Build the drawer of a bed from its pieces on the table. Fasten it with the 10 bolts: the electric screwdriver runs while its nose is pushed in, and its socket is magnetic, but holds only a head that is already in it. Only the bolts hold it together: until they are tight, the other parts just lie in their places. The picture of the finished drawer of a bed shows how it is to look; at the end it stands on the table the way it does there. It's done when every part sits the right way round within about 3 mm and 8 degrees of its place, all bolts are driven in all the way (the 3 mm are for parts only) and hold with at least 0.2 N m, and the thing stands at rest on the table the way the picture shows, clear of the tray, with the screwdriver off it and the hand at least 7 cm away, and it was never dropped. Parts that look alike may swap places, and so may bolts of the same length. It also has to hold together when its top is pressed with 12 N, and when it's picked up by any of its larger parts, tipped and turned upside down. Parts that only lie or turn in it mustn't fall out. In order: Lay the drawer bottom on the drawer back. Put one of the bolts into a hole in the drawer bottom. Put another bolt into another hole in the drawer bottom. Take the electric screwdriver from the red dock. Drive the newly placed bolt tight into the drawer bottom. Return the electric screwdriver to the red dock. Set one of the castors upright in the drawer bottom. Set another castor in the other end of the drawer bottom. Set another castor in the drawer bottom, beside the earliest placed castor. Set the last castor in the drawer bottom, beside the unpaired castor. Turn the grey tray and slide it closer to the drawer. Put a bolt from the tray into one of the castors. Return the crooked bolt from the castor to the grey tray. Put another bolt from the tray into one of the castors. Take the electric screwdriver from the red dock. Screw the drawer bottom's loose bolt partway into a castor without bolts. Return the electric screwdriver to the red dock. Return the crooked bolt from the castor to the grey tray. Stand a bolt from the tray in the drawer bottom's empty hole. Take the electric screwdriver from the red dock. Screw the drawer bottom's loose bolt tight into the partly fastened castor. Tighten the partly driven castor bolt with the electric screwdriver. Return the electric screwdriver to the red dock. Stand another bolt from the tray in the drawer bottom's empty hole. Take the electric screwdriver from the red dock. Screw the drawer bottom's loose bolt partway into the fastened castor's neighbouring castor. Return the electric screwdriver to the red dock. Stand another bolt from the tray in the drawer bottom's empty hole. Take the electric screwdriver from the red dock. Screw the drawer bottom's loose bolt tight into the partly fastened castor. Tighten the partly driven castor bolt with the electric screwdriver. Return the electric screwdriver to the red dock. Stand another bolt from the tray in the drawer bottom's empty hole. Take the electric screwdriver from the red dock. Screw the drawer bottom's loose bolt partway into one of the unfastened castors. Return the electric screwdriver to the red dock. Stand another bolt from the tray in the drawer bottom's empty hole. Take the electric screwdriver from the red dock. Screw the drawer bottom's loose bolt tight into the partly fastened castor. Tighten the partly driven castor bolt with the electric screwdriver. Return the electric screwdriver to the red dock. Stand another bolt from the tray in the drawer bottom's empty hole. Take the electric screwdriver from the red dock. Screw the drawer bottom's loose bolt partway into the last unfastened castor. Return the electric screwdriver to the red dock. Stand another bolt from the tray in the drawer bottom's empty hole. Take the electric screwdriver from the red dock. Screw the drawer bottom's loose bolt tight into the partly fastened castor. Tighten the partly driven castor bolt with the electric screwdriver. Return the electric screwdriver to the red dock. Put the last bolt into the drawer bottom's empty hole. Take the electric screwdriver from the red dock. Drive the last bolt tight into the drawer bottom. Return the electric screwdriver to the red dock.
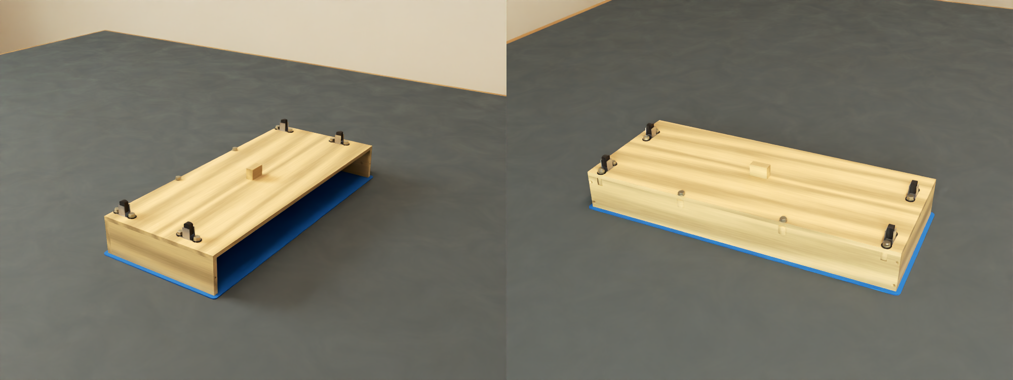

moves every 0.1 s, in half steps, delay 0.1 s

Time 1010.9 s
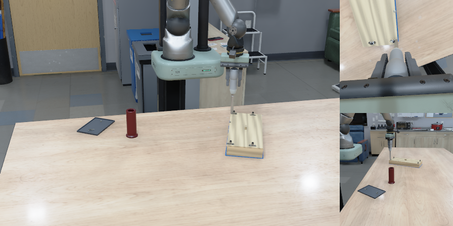C523 R562653676500600500402500517035e513526710

hold
hold
R500502500
R500498500
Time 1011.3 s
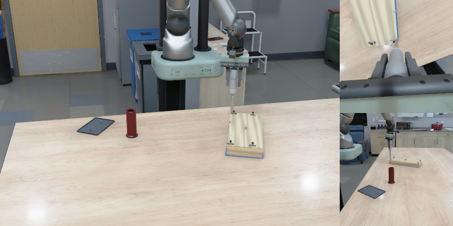C523 R562652676500600500402500517035e513525711

R500498500
R499500498
hold
hold
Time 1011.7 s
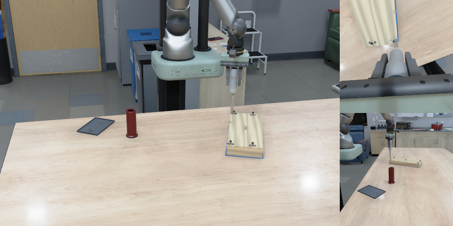C523 R562652676500600500402500517035e512525711

hold
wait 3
R488502495504500489500
R473504489511500475500
R464506485515500467500e401524471
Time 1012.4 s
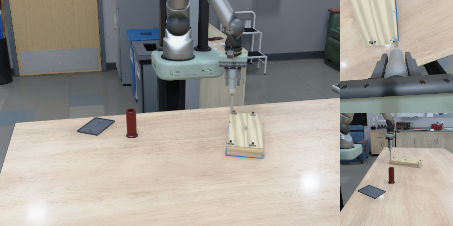C523 R559652675510599504402509517035e505526709

R463508484513502469500
R462512485514502470500
R460512483514500470500
R467510485509500477500
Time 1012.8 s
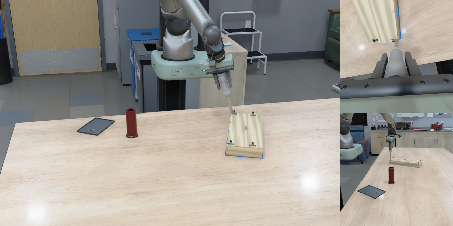C523 R551654671535592516407531520035e480536702

R477506491504500489500
R493498495498500501500
R503490500496500508500
R508480504496500511500
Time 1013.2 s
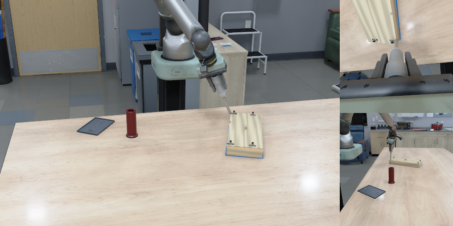C523 R549654670537592516408533520035e477537703

R508472504496498511500
R515472503494498515500
R527474501494498521500
R540478501492498528500e581472513
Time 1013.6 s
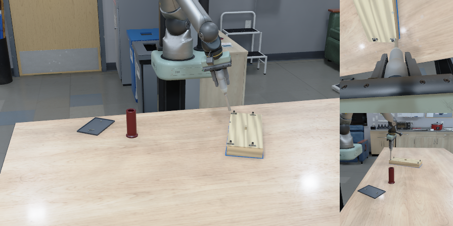C523 R552648671525596512404523518035e488530707

R547480503491498530500
R549486503490500529500
R549492503490500529500
R544498503492500525500
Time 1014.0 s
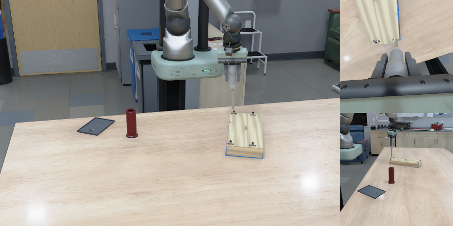C523 R562646671505600506402504517035e503527709

R537500501494500521500
R527504498494500515500
R520506499496500511500
R510506500
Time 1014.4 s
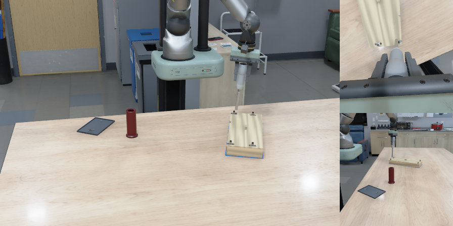C523 R569646672490599501402490517035e518528707

hold
hold
hold
hold
R500498500
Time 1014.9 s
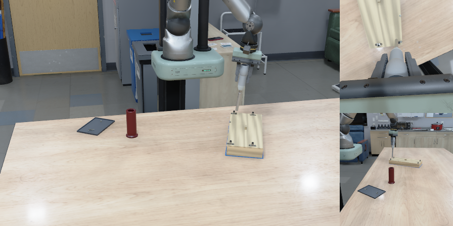C523 R570647671489599501402489517035e518529707

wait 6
R501502507
R504506517
R504510517
R501512514
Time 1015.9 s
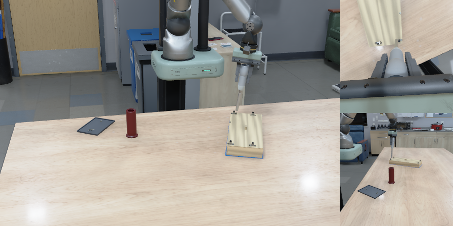C523 R570648674489599501402489517035e519528707

R499512508
R500508503
R500506500
R500506500
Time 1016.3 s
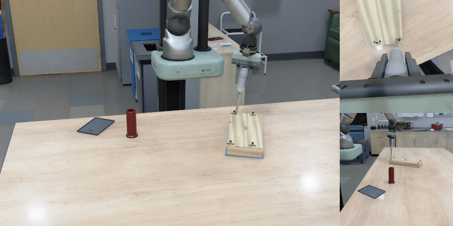C523 R570651675489599501402489517035e520529706

R500506500
R500508500
R500508500
R500508500
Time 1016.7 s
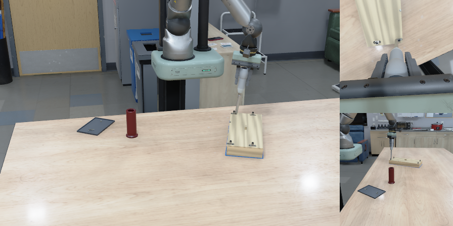C523 R570651675489599501402489517035e521530706

R497510500
hold
hold
R498506501
